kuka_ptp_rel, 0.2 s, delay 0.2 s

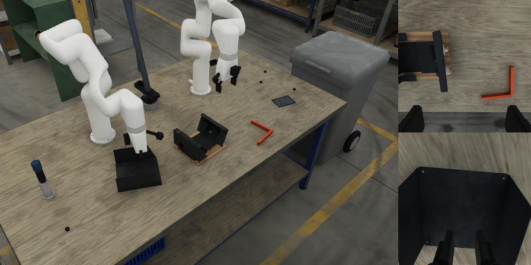R joints 34 -17 -34 149 -13 45 -57, 411 -326 127, 0 0 -100, 92 -39 0, 26. L joints 55 -13 -27 118 -6 73 -149, 438 148 292, 0 0 -100, 0 100 0, 89. Camera 1377 -847 1172, -57 50 -65, 66 75 1

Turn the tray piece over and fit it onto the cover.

R: PTP_REL {A1 0.18, A2 3.75, A3 0.34, A4 -3.35, A5 -0.09, A6 1.92, A7 1.11}
